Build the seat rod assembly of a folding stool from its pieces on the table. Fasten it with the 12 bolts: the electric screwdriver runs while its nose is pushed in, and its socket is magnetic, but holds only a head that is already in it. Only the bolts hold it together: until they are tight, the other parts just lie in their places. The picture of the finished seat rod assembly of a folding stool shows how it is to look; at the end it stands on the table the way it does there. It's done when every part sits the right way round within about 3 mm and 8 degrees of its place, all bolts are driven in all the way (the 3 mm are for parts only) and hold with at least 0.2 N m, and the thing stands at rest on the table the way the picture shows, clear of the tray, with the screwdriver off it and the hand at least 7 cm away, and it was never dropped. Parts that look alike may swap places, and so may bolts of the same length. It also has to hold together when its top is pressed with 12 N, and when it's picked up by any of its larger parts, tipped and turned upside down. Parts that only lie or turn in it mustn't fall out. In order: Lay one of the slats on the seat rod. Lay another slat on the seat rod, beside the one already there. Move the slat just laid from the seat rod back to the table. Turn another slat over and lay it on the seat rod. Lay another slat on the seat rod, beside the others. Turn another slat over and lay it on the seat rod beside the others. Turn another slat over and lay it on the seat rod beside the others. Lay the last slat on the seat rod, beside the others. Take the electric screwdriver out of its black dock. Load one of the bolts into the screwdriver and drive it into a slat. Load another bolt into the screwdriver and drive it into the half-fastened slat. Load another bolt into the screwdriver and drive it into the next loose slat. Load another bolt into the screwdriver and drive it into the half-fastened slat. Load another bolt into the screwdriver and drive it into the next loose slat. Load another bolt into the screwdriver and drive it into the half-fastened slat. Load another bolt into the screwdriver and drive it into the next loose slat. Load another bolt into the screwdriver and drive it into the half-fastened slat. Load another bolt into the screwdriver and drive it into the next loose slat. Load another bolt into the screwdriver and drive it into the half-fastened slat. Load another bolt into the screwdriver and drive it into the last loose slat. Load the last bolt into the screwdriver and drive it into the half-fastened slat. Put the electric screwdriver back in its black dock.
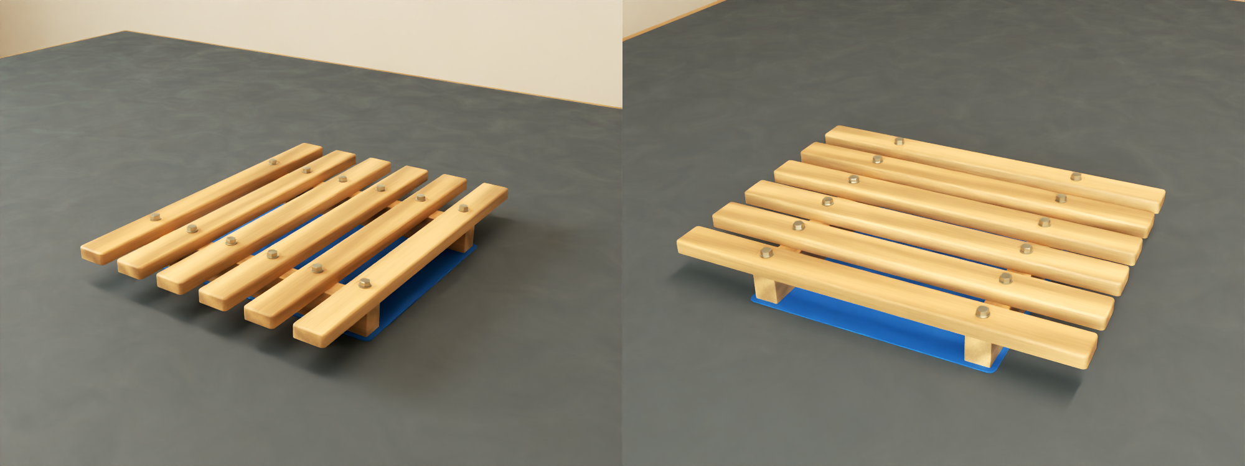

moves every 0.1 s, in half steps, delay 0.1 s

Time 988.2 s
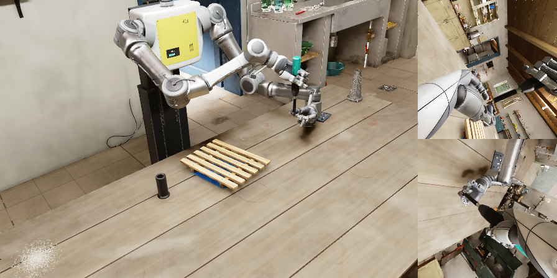C530 R583636581561535429556545570000t525581621i525586605m506552583r488548579e458635585 L576677594413472459457501590004t517464622i518434624m507453580r489456571e543676697

R483490494 L520504513
R467490488 L535508527503500495500t500496500i500503500
R451492483 L543512544510500485500t500498499i500502499
R436498481 L540512556513498475500t501494498i501505498m500500498r500500498
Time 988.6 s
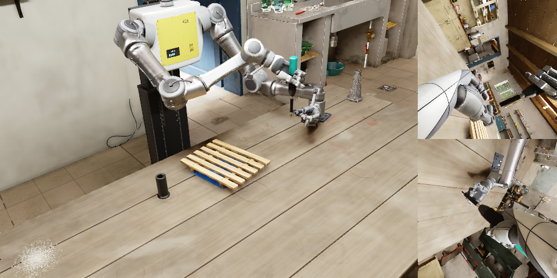C530 R578636579561535429555545570000t525581621i525586605m506552583r488548579e455635583 L582679598412475459457501590002t517463622i518435624m507453580r489456571e546674698

R425504480503498499500 L526510559517498470500t501491497i502509496m500500496r500500497
R420510480 L517508559518498469500t501491497i502509496r500500497
R420510480502498501500 L514506556519498467500t500493498i501506498m500500497r500500497
R420512480502498501500 L514506556519498467500t499505502i499496503m500500502r500500503
